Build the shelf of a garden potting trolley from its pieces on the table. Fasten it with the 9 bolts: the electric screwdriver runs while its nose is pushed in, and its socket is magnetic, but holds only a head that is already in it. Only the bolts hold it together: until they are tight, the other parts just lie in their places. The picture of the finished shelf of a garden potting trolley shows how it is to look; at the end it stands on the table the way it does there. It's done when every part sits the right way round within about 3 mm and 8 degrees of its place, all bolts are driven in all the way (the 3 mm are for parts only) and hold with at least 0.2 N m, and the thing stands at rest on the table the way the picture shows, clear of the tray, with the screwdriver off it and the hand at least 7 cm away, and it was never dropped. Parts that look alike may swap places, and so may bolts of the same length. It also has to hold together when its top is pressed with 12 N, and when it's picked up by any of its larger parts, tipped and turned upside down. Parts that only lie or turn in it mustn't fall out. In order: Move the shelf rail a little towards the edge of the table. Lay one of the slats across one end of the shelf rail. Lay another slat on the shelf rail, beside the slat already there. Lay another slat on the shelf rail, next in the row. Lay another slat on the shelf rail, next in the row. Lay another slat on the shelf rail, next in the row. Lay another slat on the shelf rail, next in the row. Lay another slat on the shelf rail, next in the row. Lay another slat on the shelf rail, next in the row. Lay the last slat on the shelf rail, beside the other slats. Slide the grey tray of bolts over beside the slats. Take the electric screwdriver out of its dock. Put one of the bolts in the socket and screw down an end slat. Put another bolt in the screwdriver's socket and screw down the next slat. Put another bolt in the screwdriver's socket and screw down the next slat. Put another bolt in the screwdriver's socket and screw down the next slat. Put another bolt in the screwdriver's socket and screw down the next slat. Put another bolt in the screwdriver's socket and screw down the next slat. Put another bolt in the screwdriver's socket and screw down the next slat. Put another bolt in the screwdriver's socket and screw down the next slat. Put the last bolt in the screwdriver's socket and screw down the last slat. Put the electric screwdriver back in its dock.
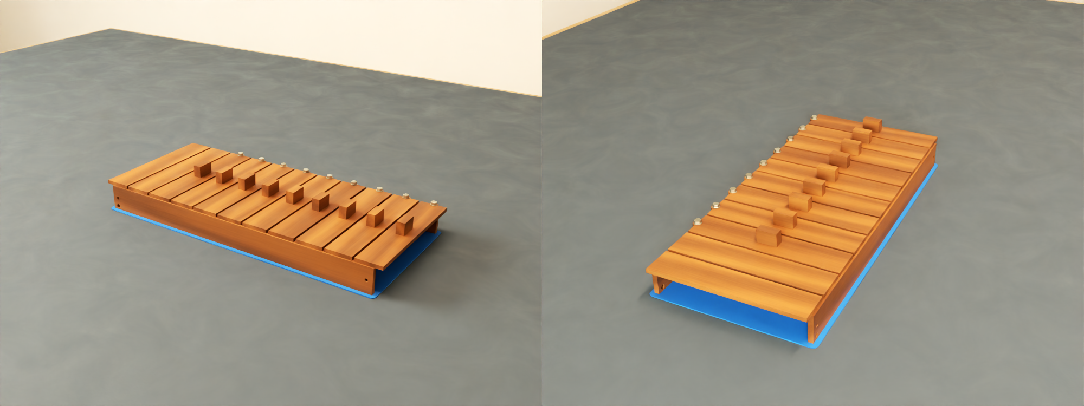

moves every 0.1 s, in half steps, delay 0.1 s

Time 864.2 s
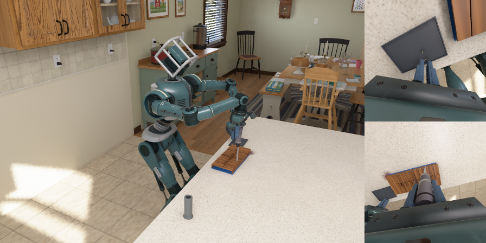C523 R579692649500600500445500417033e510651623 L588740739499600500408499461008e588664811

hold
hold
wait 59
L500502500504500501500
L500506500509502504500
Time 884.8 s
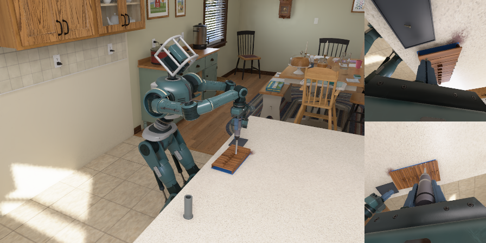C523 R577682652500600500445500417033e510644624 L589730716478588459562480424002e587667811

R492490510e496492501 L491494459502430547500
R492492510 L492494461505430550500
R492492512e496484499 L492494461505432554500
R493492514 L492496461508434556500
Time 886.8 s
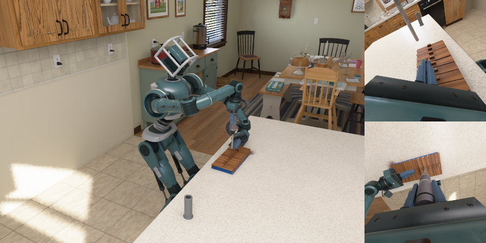C523 R572677661500600500445500417033e509638625 L580726676455534418435550557002e586688792

L491496469514484554500
L488494464512486548500e484532471
L483492459511488543500
L481496459508494529500
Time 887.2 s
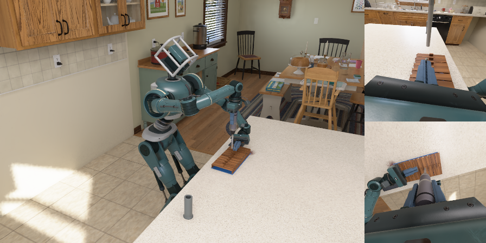C523 R572677661500600500445500417033e509638625 L578725669453523415415514550002e583696786

L484498463503498512500
L488498472
L490498482
L494500491
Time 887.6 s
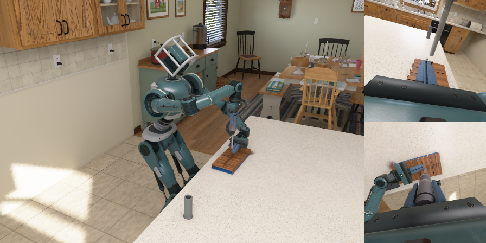C523 R572677661500600500445500417033e509638625 L575724662453519414412501548002e581698780

L497500497500500500500
hold
hold
hold
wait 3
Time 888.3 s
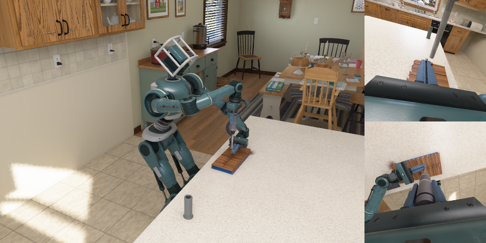C523 R572677661500600500445500417033e509638625 L574724660453520414412501548002e581698779

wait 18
R503500497
R509502492
R509506492
R507506494
R503504497
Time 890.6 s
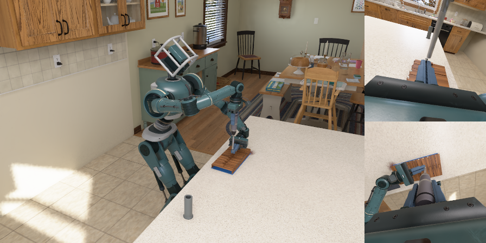C523 R574678660500600500445500417033e509638625 L574724660453520414412501548002e581698779

R502502500
hold
R498500502
hold
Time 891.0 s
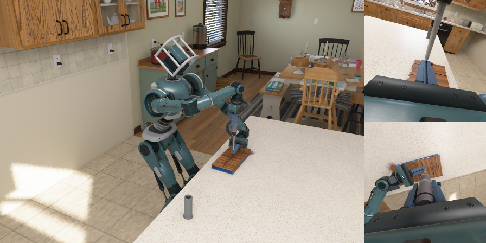C523 R574679660500600500445500417033e510639625 L574724660453520414412501548002e581698779

R498500500
R498500498
R499500496
R502500498
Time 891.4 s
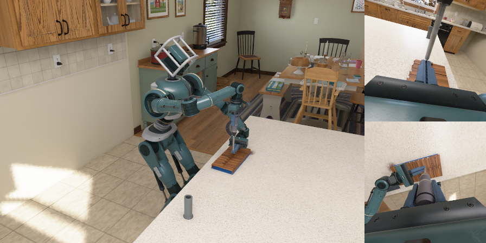C523 R574679660500600500445500417033e509639625 L574724660453520414412501548002e581698779

hold
hold
R500500500500508500500
R500502502500542500500
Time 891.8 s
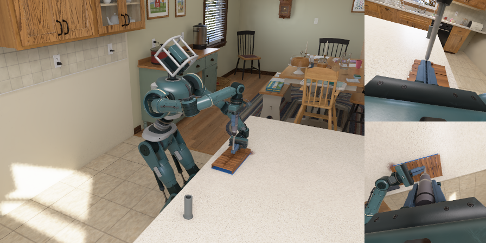C523 R574680659500600501445500417033e509639625 L574724660453520414412501548002e581698779

R500502502500580500500
R500502502500602500500
R500500500500606498500
R500502500500606500500
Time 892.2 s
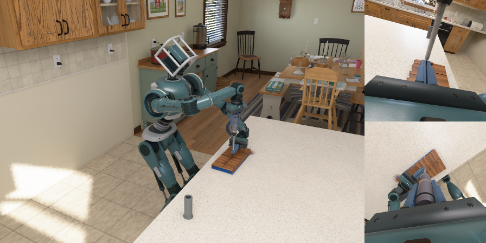C523 R574680660500600501413500451033e509638625 L574724660453520414412501548001e581698779

R500502500500600500500 L498496500
R500502500500572500500
R498502500500540498500
hold
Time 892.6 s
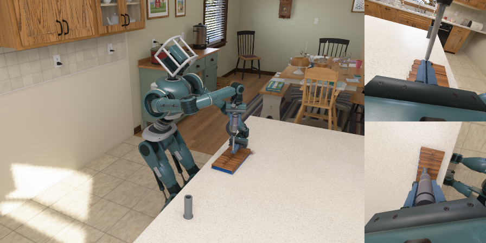C523 R574680660500600501401499517033e509637625 L574724660453520414412501548002e581698779

hold
R502502500498500500500
hold
hold
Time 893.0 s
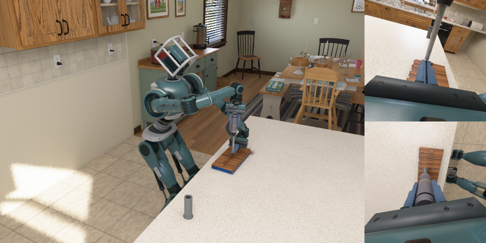C523 R574680660500600501403500523033e508636625 L574724660453520414412501548002e581698779

hold
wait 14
R500502498500472498500
R500500498500432498500
R500500500500402500500
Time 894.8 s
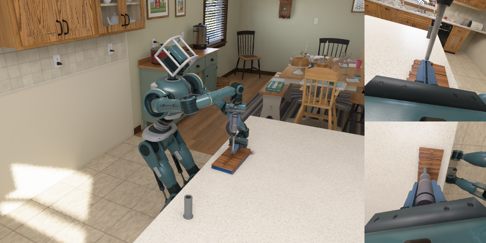C523 R574680660500600501401500517033e508637625 L574724660453520414412501548002e581698779

R500502500500394500500
R500502502500392498500
R500502500500394498500
R500502500500416500500
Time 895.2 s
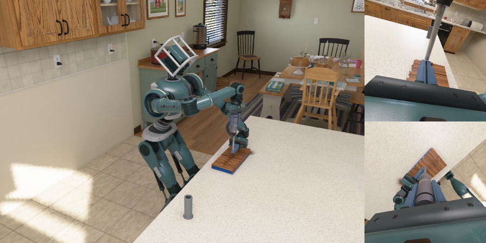C523 R574680660500600501415500447033e509639625 L574724660453520414412501548001e581698779

R500502500500450500500
R500502500500478498500
R500500500500492500500
R500500500
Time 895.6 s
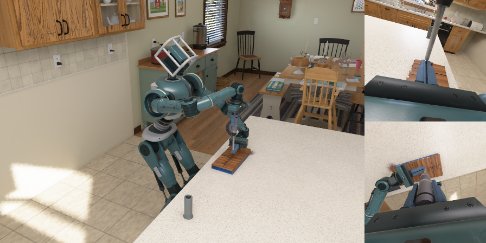C523 R574680660500600501444500417033e509640625 L574724660453520414412501548002e581698779

hold
hold
hold
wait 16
L500500500500500500514
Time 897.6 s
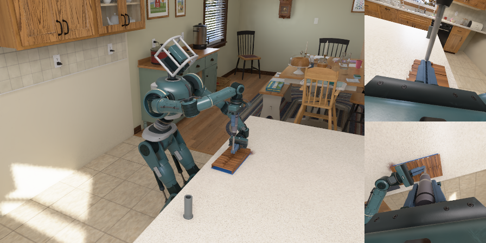C523 R574680660500600501445500417033e510640625 L574724660453520414412501548002e581698779

L500500500500500500510
hold
hold
L500500502
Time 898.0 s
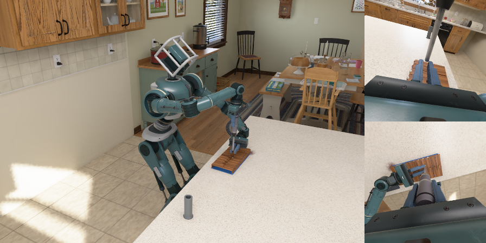C523 R574680660499600501445500417033e510640625 L574724660453520414412501548012e581698779

R497496497 L503500505
R494496491 L504498511500500498500
R493496485 L508498519498500490500
R493502477 L508498521493502477500
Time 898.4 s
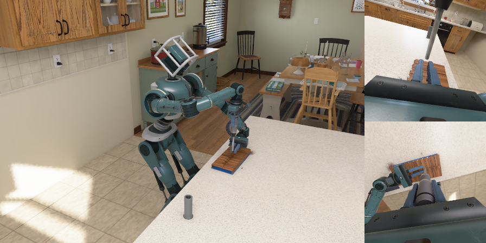C523 R573680659500600501445500417033e509640624 L575724662453520414412502548012e582698780

R496514470 L505500513490506461500
R499528465 L499502504489510447500
R502536463 L496502499488510443500
R502538463 L493502495487512439500
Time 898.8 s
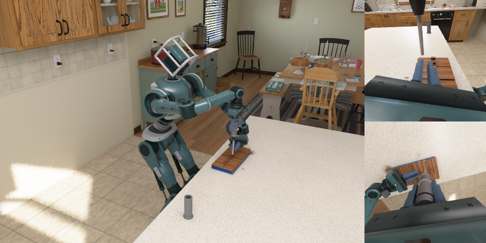C523 R573684652500600501445500417033e506642622 L575724664457528414420531551012e583696783

R505534468 L492504493487514437500
R504534472 L491506494488518433504
R504530481 L491504494487520431500
R504524489 L489504494489522429500
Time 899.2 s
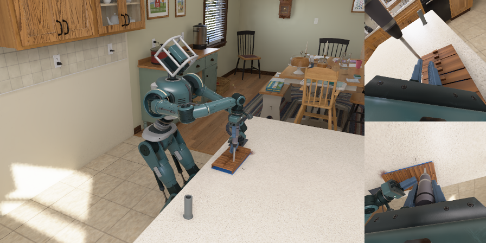C523 R574692646499600501445500417033e505646620 L574725663463540416450567554016e585693783

R501514496 L491504494489524431497e519462486
R500508498e498498498 L492504493491526430500
L491504494493528430500
L491504494494530432500
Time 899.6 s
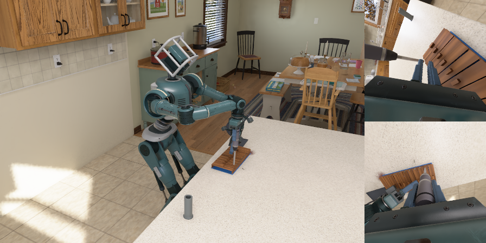C523 R574696645499600501445500417033e504648619 L572726661472551419500585553013e588685780

L491506496496530433500
L493504495498532433500
L491502496498534433500
L491502496500536433505
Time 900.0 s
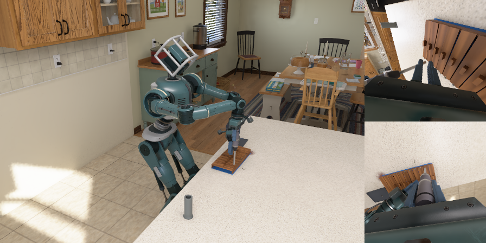C523 R574696645500600501445500417033e504647619 L571727660482561423551573545013e590678776

L491504496503536436500
L492502493503538436500e505462464
L491504494505540436497
L492504493507542437500
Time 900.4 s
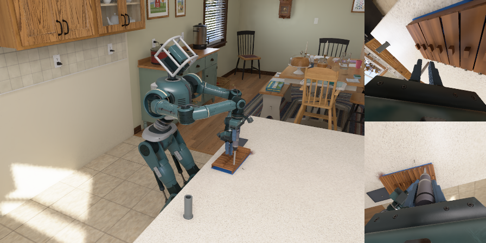C523 R574696645499600501445500417033e504648619 L569727659492569428589538526018e592672770

L493502495509542439500
L493502495512542440500
L491502496512544442500
L491502496514546442500
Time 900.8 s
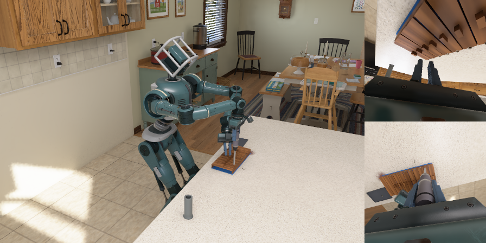C523 R574696645500600501445500417033e504648619 L567727657503575434600494497015e591663761

L491502498517546443500e481444449
L493502495519546443504
L492502493519548445500
L493502495521548446500
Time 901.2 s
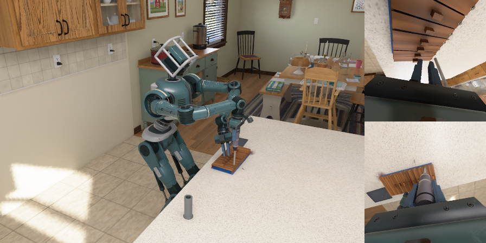C523 R574696645500600501445500417033e504648619 L566728656514580441582458462019e587652751

L493502495524548448500
L493502495526548449500e455448444
L493502497528550451500
L493500497528550451500e462474457
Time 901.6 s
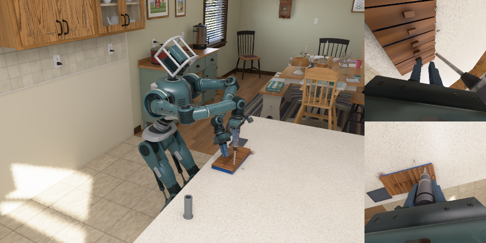C523 R574695645500600501445500417033e504648619 L564728655524583449544444430019e580642739

L493500495531550453503e477506470
L491500496532548456500e483518477
L493502495530544461496e488524480
L493500495529542463496e488524482
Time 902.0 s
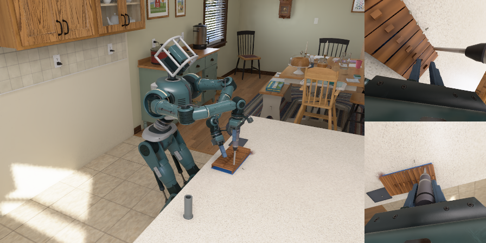C523 R574696645499600501445500417033e504648619 L562729654535584458498456410022e574640732

L493502495529540465500e490526482
L495504495532540467500e490536484
L497504495532540467500e488534482
L499512496531536471500e489540486
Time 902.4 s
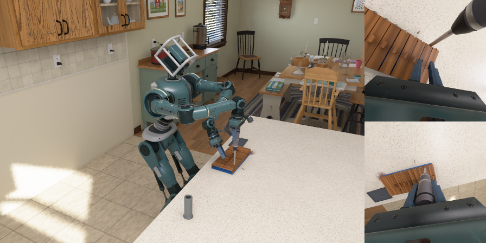C523 R574696645500600500445500417033e504647619 L561729653544583465463481409018e572646728

Re500494500 L505518493522526479500e494540489
L507526492514516489500e497542495
Re498492498 L509520494
L503518497e500516500
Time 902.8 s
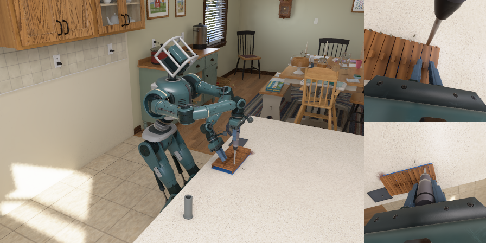C523 R574696645500600501445500417033e504648619 L562734652549582469446500416018e570654726

hold
hold
L502496500
hold
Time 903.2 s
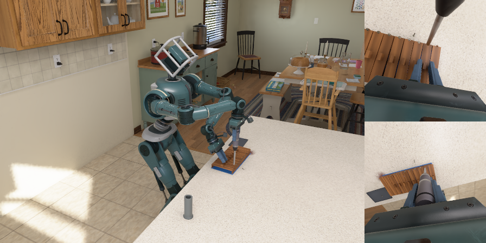C523 R574696645500600501445500417033e504648619 L562735651549582469446500416018e570656726

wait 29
R502498500
R505500495 L500502502
R507502492 L500504502
R505500493 L500506502
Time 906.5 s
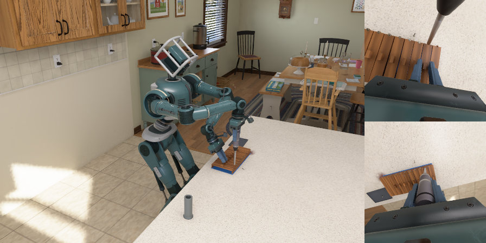C523 R575696644500600501445500417033e505648619 L562735652549582469446500416018e570656726

R503498495 L500508500
R502500498 L500510500e500514502
L500508500
R500502502 L500508500e503520505
